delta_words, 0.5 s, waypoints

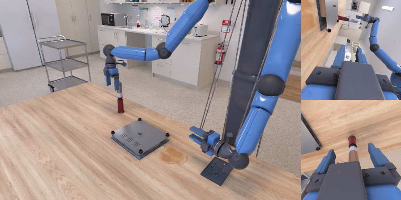R -241 486 1202, 0 100 0, -63 0 78, 94. L 195 542 768, -63 0 78, 0 -100 0, 32. Base. Camera 694, 0 44 90, 100 0 0

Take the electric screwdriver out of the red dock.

R right 30 down 22 away 25 ccw 2 close 38 L right 0 tipaway 0 B500500500
